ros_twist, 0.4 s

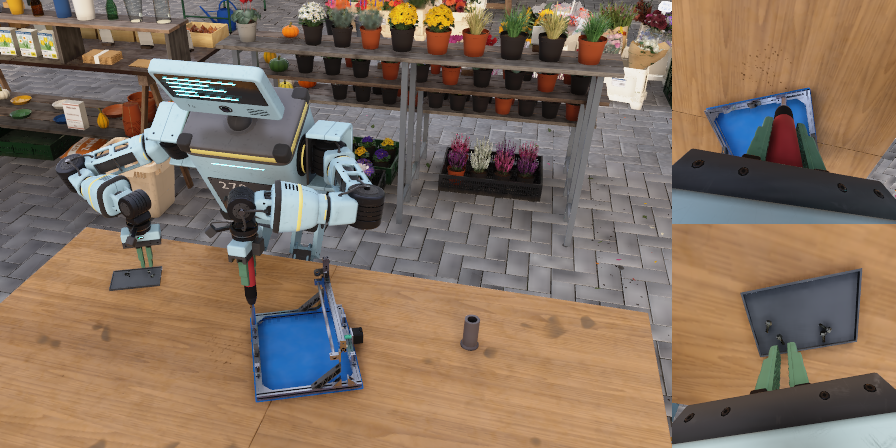R 333 -263 35, 0 0 -100, 46 -89 0, 12. L 509 163 189, 5 1 -100, -100 0 -5, 31. Base. Camera 1747 778 1190, -81 -25 -53, -28 96 -2

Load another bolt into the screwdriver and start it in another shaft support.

right_twist: {linear: {x: 0.000, y: 0.000, z: 0.000}, angular: {x: 0.00, y: 0.00, z: 0.00}}
right_gripper: {position: 0.012}
left_twist: {linear: {x: 0.000, y: -0.002, z: -0.013}, angular: {x: 0.00, y: 0.00, z: 0.00}}
left_gripper: {position: 0.000}
cmd_vel: {linear: {x: 0.000, y: 0.000}, angular: {z: 0.000}}
